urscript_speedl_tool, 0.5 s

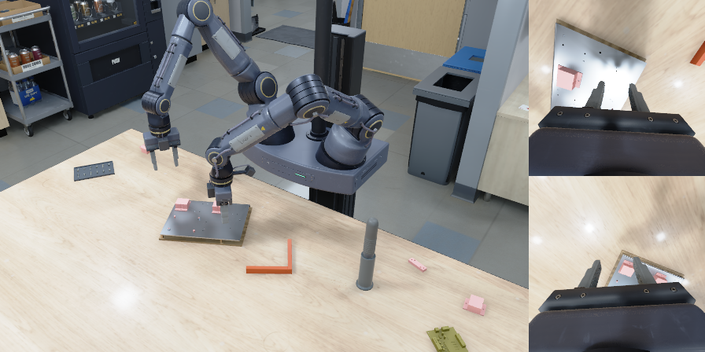R -345 857 1400, 1 100 0, 94 -1 34, 58. L -139 924 1208, 0 100 0, 16 0 -99, 43. Base. Camera 1007, -1 54 84, 100 2 0

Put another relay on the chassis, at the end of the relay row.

speedl(in_tool([-0.001, 0.000, 0.000, 0.00, 0.00, 0.00]), a=5) # right
rq_move(120) # right
speedl(in_tool([0.004, 0.231, -0.004, 0.00, -0.01, -0.63]), a=5) # left
rq_move(144) # left
set_base([0.000, 0.000, 0.000])
